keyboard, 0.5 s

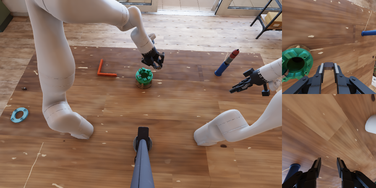R 517 666 373, -36 93 3, -74 -27 -62, 41. L 92 632 504, 46 89 -2, 88 -46 -10, 24. Camera 806, 0 89 45, 100 0 0

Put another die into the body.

R> d107 f19 s39 k5 e15 l8 L> a9 f3 w3 i13 e30 j5 x9
